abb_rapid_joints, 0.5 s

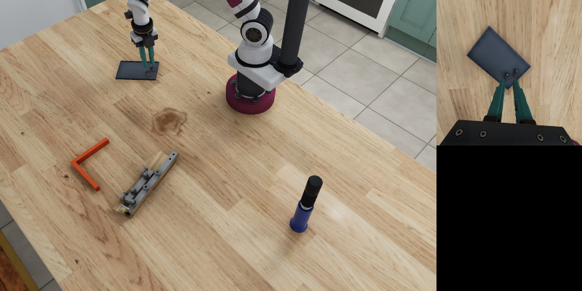R joints 60 34 114 -12 34 -146, 180 -333 59, -1 -6 -100, -99 16 0, 17. Camera 710 585 940, -41 -43 -80, -72 69 0
MoveAbsJ [60.3,34.0,113.7,-12.4,34.3,-146.4], vmax, fine, tool0;
g_MoveTo 16.8;

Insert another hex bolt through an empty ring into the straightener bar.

MoveAbsJ [66.6,41.5,106.0,-7.8,39.1,-157.5], vmax, fine, tool0;
